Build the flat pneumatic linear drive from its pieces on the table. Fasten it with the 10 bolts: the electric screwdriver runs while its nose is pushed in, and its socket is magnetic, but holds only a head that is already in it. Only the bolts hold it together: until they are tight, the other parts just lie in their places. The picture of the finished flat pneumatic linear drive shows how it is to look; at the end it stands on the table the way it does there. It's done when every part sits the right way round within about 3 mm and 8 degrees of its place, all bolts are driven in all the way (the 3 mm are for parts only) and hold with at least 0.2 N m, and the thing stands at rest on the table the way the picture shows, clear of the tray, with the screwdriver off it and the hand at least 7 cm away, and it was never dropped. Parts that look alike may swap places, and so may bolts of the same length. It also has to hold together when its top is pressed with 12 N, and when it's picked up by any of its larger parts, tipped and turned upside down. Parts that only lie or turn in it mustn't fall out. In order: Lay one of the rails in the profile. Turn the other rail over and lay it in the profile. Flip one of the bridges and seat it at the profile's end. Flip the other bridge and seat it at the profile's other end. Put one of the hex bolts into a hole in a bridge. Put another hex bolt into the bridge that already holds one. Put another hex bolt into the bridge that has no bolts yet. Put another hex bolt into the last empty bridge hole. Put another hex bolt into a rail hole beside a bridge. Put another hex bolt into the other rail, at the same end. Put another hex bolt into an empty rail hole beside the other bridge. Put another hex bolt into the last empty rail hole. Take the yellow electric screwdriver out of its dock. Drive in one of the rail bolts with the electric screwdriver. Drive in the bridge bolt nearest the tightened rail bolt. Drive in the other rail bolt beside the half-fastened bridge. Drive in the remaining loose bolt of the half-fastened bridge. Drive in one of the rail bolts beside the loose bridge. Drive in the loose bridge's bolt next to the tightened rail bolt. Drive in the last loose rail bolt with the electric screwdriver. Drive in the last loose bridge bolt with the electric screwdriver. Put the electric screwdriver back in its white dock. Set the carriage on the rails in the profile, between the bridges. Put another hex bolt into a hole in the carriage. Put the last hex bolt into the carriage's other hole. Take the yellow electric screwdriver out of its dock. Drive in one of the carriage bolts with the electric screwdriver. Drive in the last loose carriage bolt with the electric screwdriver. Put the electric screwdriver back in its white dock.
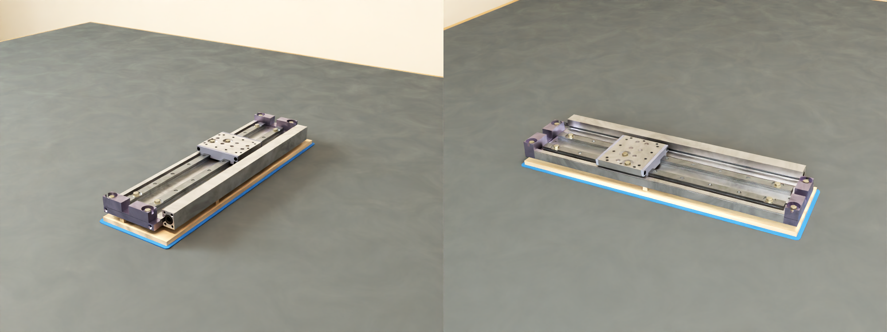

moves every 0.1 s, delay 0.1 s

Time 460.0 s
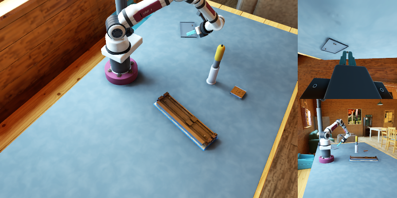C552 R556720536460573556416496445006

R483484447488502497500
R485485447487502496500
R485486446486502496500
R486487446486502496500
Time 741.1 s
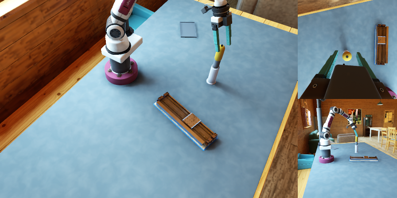C552 R581676459522592469420499440060

R500480500
R500488500
hold
hold
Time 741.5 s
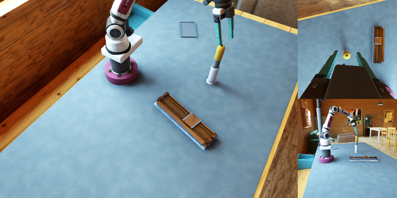C552 R581669459522592469420499440060

hold
hold
hold
hold
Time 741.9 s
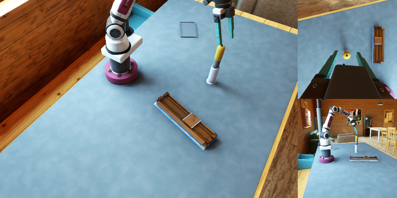C552 R581669459522592469420499440060

hold
hold
hold
hold
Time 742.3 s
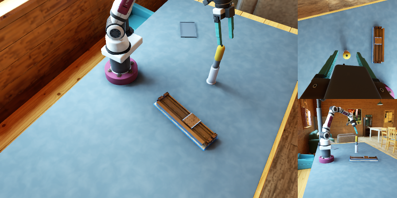C552 R581669459522592469420499440060

done
